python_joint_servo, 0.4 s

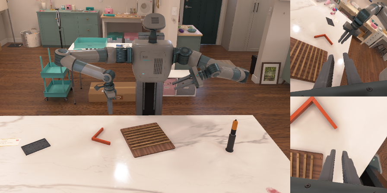R joints 107 63 -117 139 -94 76 146, 406 -300 887, 0 0 -100, -95 -32 0, 17. L joints 62 65 -50 129 -55 52 9, 448 121 1099, -1 -91 -42, -70 -29 65, 24. Torso joints 663. Base. Camera 1932 -156 1775, -89 5 -45, 5 100 3
right.servo_j([1.859, 1.096, -2.039, 2.430, -1.647, 1.330, 2.557])
right.gripper.move(0.017)
left.servo_j([1.083, 1.132, -0.864, 2.257, -0.954, 0.914, 0.150])
left.gripper.move(0.024)
torso.move(0.663)
base.move(0.000, 0.000, 0.000)

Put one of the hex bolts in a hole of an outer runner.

right.servo_j([1.858, 1.091, -2.039, 2.428, -1.647, 1.331, 2.560])
left.servo_j([1.080, 1.133, -0.863, 2.254, -0.950, 0.915, 0.144])
base.move(-0.033, -0.091, 0.001)
